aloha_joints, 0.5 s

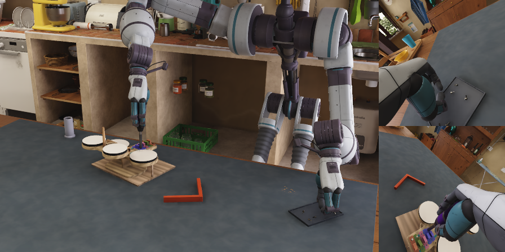R joints -10 117 20 114 82 -28 29, 685 -381 950, -1 -2 -100, 94 34 -2, 25, tips 22 35 153, 33 79 154, 9 81 154. L joints 46 13 0 108 -3 -90 28, 753 330 789, 4 -2 -100, -88 -47 -3, 0, tips 24 -45 133, 27 -72 135, 8 -54 93. Torso joints 420. Base. Camera 2017 472 1547, -84 -41 -37, -44 90 0
[0.801, 0.227, 0.002, 1.878, -0.059, -1.566, 0.488, 0.00, 0.024, -0.045, 0.133, 0.027, -0.072, 0.135, 0.008, -0.054, 0.093, -0.174, 2.039, 0.341, 1.996, 1.426, -0.497, 0.511, 0.21, 0.022, 0.035, 0.153, 0.033, 0.079, 0.154, 0.009, 0.081, 0.154, 0.420, 0.000, 0.000, 0.000]

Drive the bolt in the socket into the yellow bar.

[0.800, 0.227, 0.001, 1.878, -0.059, -1.566, 0.488, 0.00, 0.024, -0.045, 0.133, 0.027, -0.071, 0.135, 0.009, -0.055, 0.093, -0.177, 2.041, 0.342, 1.989, 1.438, -0.496, 0.499, 0.08, 0.023, 0.058, 0.146, 0.032, 0.067, 0.150, 0.008, 0.069, 0.149, 0.420, 0.000, 0.000, 0.000]
